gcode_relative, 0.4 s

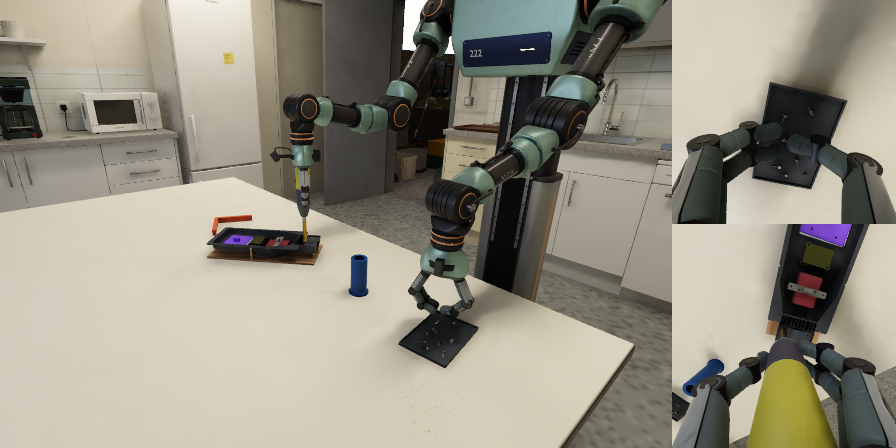R 565 -269 938, 0 0 -100, -50 -86 0, 28, tips 0 -23 146, 12 23 146, -12 22 146. L 543 166 797, -1 -1 -100, -33 94 -1, 5, tips 0 12 129, 12 -10 131, -12 -10 131. Base. Camera 1102 528 1221, -59 -73 -35, -78 63 0

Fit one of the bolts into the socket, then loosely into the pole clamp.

T1 G91 G1 X0.0 Y0.7 Z-3.3 A0.0 B0.0 C0.0 S13.0
T2 G91 G1 X0.0 Y0.0 Z0.0 A0.0 B0.0 C0.0 S5.0
